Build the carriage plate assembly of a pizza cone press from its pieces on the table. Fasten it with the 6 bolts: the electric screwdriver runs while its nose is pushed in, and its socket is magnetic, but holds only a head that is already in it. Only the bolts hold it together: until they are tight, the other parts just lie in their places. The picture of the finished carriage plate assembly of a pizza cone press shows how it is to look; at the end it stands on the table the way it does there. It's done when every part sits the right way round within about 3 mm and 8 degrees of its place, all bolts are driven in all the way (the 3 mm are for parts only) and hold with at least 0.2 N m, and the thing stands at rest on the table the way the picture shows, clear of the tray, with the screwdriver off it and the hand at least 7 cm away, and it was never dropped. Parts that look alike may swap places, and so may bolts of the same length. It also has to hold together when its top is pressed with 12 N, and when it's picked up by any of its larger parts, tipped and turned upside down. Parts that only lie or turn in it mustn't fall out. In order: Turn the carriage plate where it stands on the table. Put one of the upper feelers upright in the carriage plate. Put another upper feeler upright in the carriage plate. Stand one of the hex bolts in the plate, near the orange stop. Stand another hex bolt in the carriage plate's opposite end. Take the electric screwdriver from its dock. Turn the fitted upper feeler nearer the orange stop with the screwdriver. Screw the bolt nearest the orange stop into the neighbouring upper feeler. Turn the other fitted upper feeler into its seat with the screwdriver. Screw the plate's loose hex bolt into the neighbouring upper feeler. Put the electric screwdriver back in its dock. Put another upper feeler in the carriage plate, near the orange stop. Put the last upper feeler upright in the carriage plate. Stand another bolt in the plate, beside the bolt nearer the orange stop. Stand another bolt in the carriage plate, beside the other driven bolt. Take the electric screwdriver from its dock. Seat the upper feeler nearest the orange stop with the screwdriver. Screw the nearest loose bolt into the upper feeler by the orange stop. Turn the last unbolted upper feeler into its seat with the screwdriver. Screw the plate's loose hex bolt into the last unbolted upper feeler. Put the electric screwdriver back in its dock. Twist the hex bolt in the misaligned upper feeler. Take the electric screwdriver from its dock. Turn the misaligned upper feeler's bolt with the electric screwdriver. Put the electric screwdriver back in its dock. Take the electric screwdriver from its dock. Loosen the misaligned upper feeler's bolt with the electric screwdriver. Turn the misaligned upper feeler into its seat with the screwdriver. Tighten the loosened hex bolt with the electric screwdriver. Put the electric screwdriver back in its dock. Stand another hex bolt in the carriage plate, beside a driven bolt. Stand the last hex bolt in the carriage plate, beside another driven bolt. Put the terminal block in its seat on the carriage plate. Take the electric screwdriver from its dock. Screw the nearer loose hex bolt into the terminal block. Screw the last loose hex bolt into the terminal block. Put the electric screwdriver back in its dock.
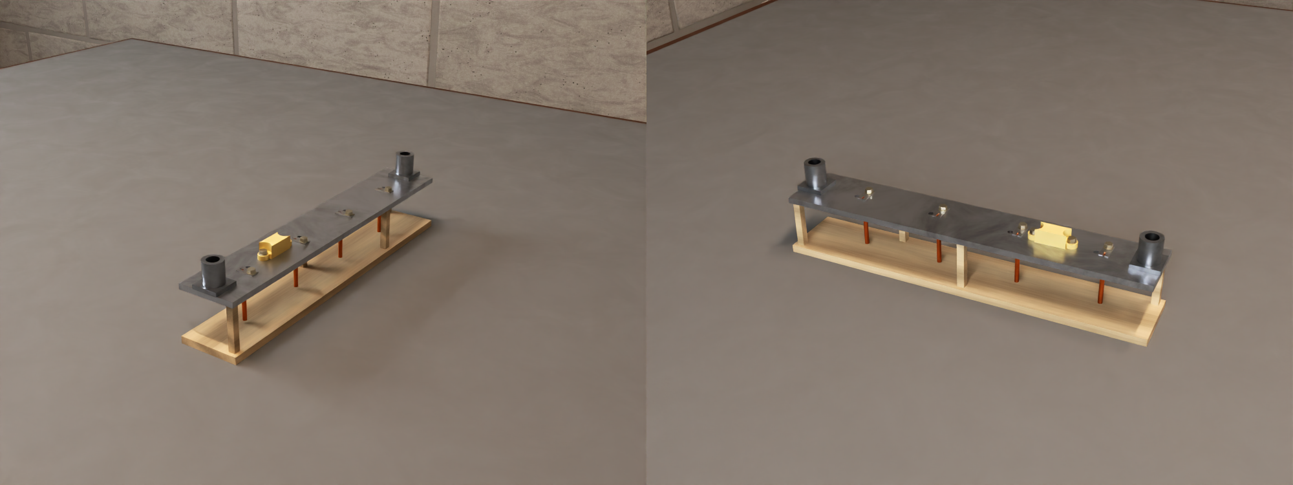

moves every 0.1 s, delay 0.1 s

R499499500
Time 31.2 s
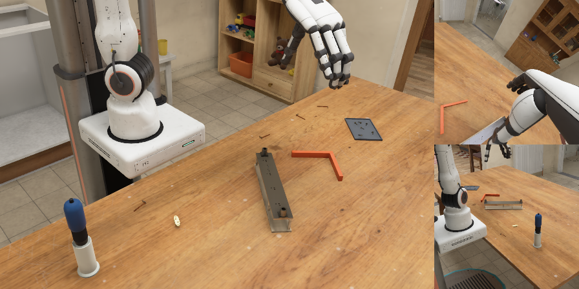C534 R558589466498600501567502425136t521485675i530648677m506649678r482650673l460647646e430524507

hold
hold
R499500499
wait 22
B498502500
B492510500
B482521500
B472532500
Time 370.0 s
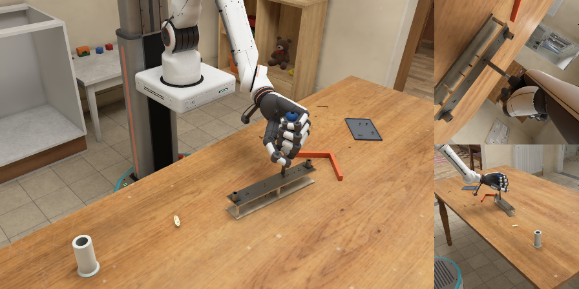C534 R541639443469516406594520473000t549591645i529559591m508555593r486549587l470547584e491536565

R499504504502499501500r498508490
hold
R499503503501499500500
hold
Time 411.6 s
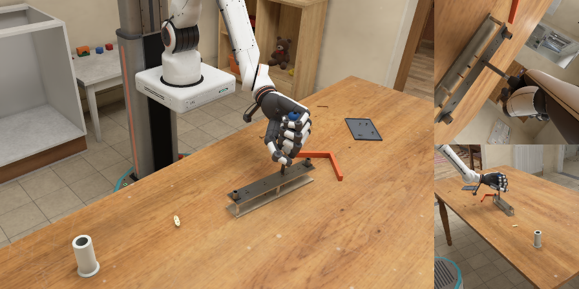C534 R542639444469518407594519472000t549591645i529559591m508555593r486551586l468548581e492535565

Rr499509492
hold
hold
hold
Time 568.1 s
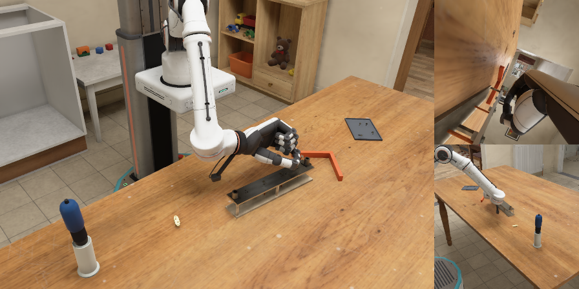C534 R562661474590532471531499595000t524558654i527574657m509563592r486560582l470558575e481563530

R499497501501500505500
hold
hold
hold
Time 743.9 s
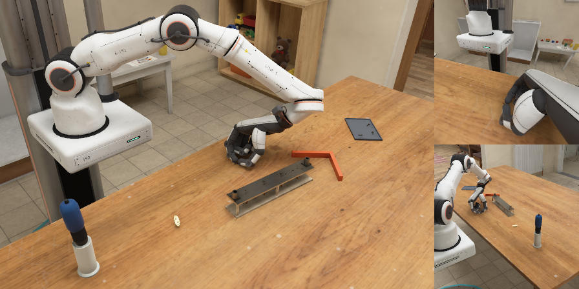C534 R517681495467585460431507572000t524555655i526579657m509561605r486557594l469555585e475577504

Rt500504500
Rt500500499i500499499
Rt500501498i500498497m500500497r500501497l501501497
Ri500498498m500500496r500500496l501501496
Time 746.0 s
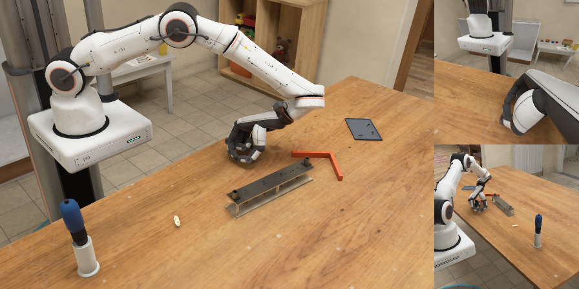C534 R517678495467585460431507572000t525556655i526576657m509562597r486558586l469557578e475576504

R499492499501502499500
R501492497502507497500
R502493494503511496500
R501495493504514495500
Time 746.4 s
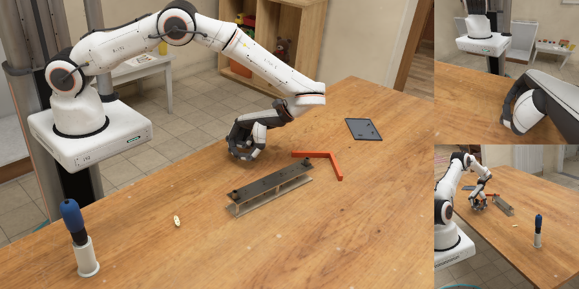C534 R517675494467587462434507575000t525556655i526576657m509562597r486558586l469557578e474573503

R501496493505516494500
R501497493505517494500
R502497493505518495500
R501497493505517495500
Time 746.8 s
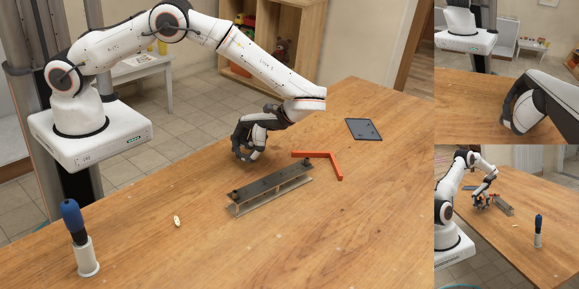C534 R519674492467591476454507589000t525556655i526576657m509562597r486558586l469557578e470569495

R501497493504517495500
R501496493504517496500
R502497493504517496500
R502497493504517496500
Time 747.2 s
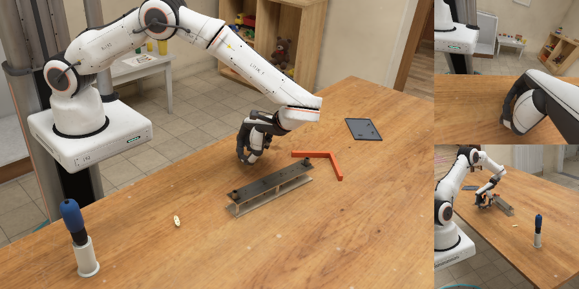C534 R521673490468594491480503598000t525556655i526576657m509562597r486558586l469557578e466565488

R501497494504518496500
R501497494504518497500
R500497494504517497500
R501498495504517497500
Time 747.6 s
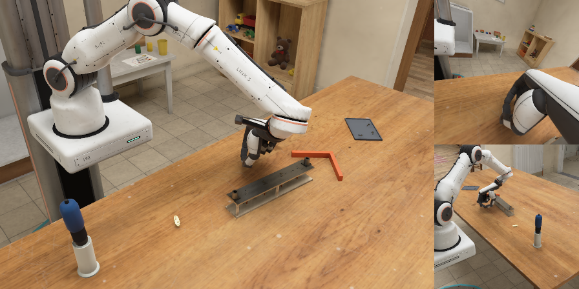C534 R523672487472596505507497600000t525556655i526576657m509562597r486558586l469557578e461561483

R501497495503518498500
R500497494503518498500
R500496494503517498500
R501496494503518499500
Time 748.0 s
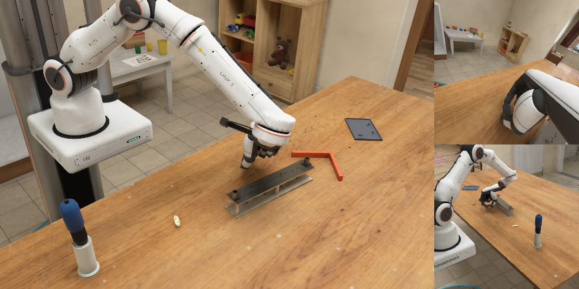C534 R524671485477596515530492595000t525556655i526576657m509562597r486558586l469557578e455557479

R501497495503518499500
R501497494503517499500
R501498494502517499500
R501497495502518499500
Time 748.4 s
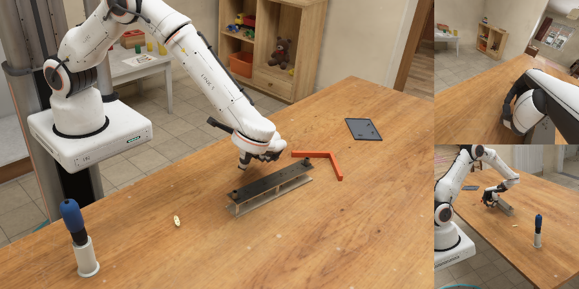C534 R526670483484595526557487581000t525556655i526576657m509562597r486558586l469557578e450552477

R501497495502518500500
R501497495501518500500
R501498495501518500500
R502497495501518500500
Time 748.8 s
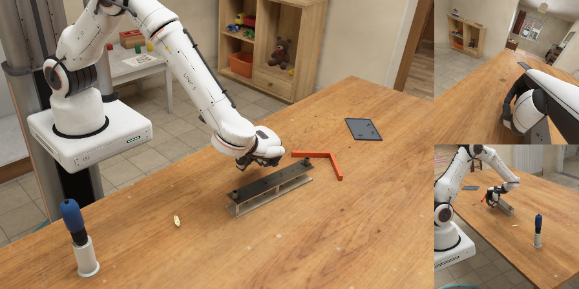C534 R527669480491594532575485564000t525556655i526576657m509562597r486558586l469557578e444547477

R502497495501518501500
R502497496500518501500
R502496495500518501500
R502496495499517501500
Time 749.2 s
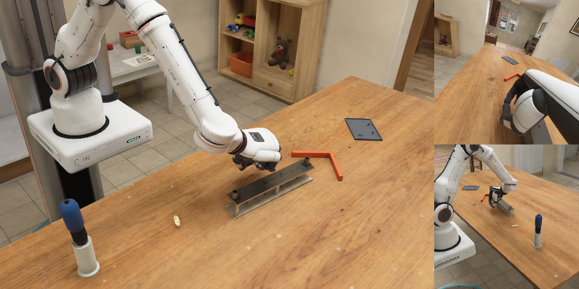C534 R529669477500594535592486537000t525556655i526576657m509562597r486558586l469557578e439543479

R502496495499517501500
R503496496499518501500t500503498
R503496496499518502500
R503496495499518502500i500499500
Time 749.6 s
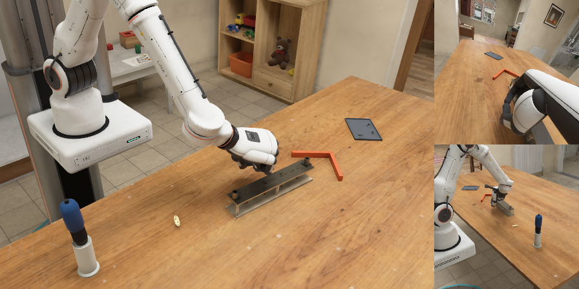C534 R531667474508594534599488511000t525556655i526576657m509562597r486558586l469557578e434538483

R503496495498517502500
R504496496498517503500
R505495495499518503500
R505495495499518502500
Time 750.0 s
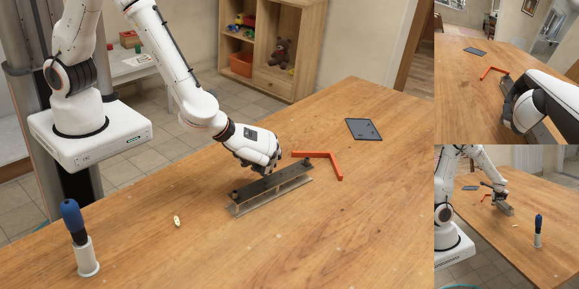C534 R533666471512594530598492484000t524557654i526576657m509562597r486558586l469557578e430534489

R506495494498518503500
R507495494497517504500t501502499
R508493493496516504500
R509493492495516505500
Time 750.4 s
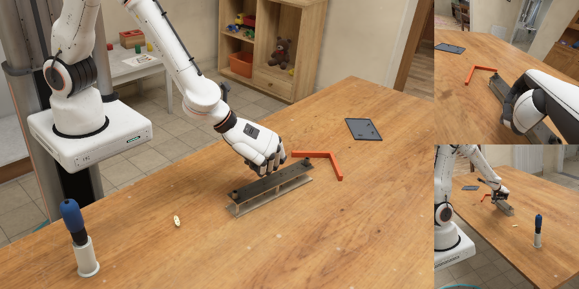C534 R535665468515595526592496460000t524557654i526576657m509562597r486558586l469557578e428532494

R511492491493516506500i500498499
R512492491493516506500
R512492492494516506500
R510494492497516505500
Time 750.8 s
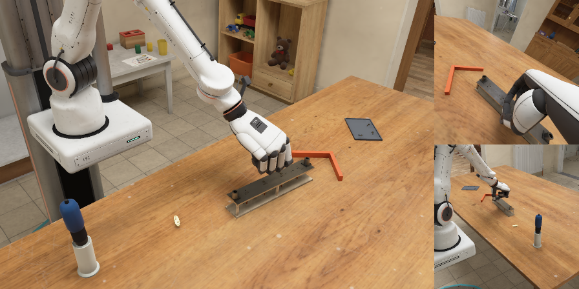C534 R539663463512598514577499436000t525557654i526576657m509562597r486558586l469557578e429532498

R508495493498516503500
R506499495499514502500
R505502496500509501500
R503504498500504500500
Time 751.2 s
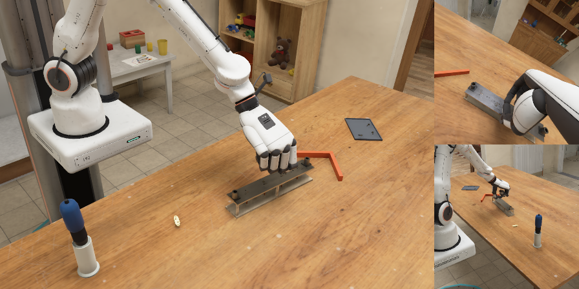C534 R542662460509599509560502420000t525557654i526576657m509562597r486558586l469557578e434533500

R500503499
hold
hold
R499499500
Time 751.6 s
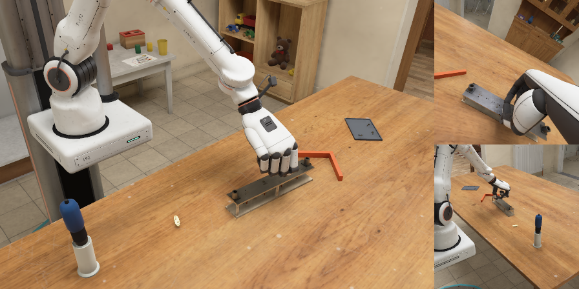C534 R543663459509599509557502418000t525557654i526576657m509562597r486558586l469557578e436534500

hold
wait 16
R500500501i501497498m500501499r500501499l501500499
R501501502t500503499m500501498r500501498l500500498
R502502503m500501497r500501497
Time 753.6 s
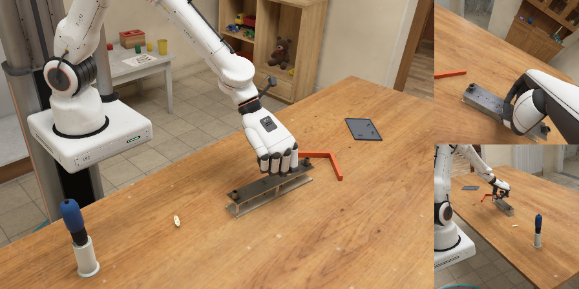C534 R543664459510599509557502418000t525557654i526576657m509562597r486558586l470557578e436535500

R504503504m500500497l500501498
R505504504
R503503503r500501499
R500502502
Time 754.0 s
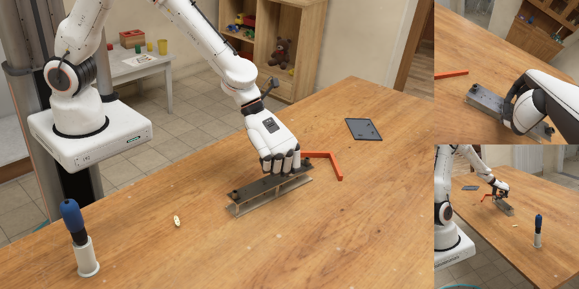C534 R545665461510599509557502418000t524557654i527576657m509563594r486559583l469558575e438536500

R499501501
hold
hold
Rt501503499
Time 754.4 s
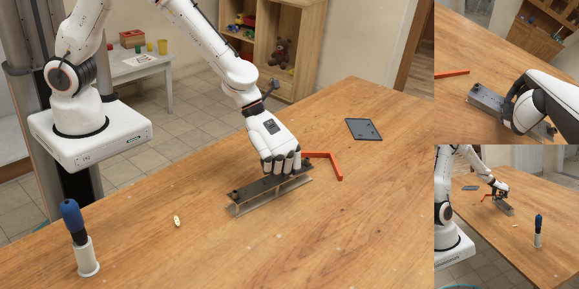C534 R546667461510599509557502418000t524557654i527576657m509563593r486560583l469558575e439536500

hold
hold
hold
R499499500501500500500
